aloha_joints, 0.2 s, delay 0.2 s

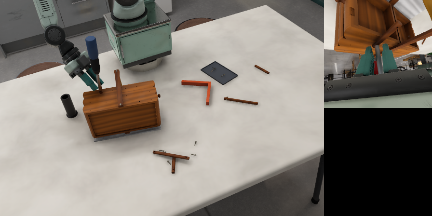R joints 98 48 47 126 19 24 -115, 312 -275 187, 53 38 -75, -59 81 0, 22. Camera 1239 -337 920, -67 22 -70, 39 92 -8
[1.709, 0.840, 0.824, 2.193, 0.339, 0.412, -2.006, 0.23]

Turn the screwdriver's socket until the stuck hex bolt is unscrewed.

[1.677, 0.809, 0.809, 2.199, 0.334, 0.394, -1.985, 0.00]
